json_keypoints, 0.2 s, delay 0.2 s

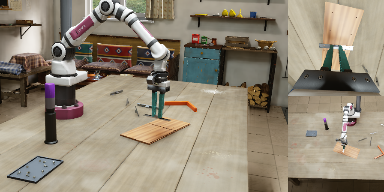R 451 -68 837, 0 -1 -100, -96 27 0, 17. Camera 752 -1339 1242, -26 93 -25, 96 28 4
{"arm": {"points": [451.6, -67.2, 957.2, 468.9, -73.4, 837.2, 433.5, -63.5, 837.3]}}

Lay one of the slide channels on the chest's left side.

{"arm": {"points": [479.1, 21.9, 949.3, 488.7, 18.4, 829.4, 469.7, 24.8, 829.3]}}
